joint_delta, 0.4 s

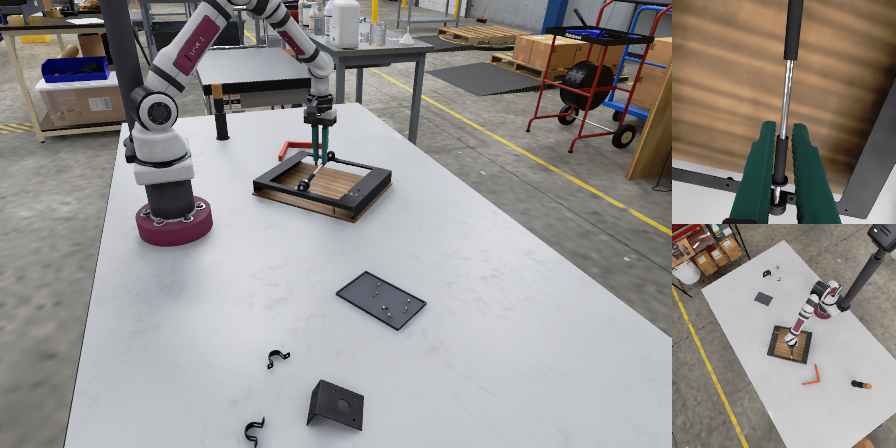R joints -17 37 100 -13 50 -49, 400 118 84, -1 -1 -100, -79 61 0, 13. Camera 53 -998 575, 29 81 -52, 94 -33 1

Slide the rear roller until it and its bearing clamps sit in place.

R500524506510463511500
